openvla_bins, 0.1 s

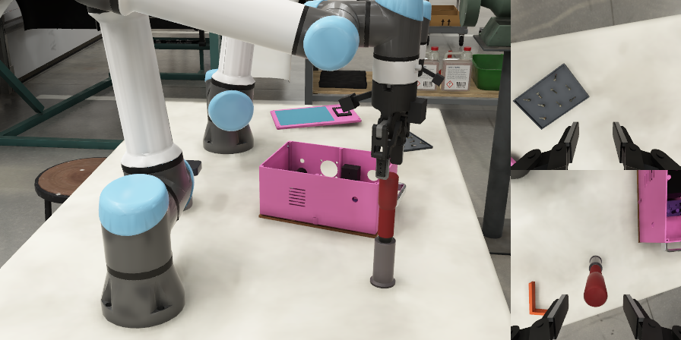R 238 -15 1193, 2 92 38, 49 -34 80, 70. L 408 -165 1866, -6 94 35, -32 31 -90, 45. Camera 690, -2 -92 -38

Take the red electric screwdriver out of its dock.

128 128 128 128 128 128 209 139 127 140 130 116 121 135
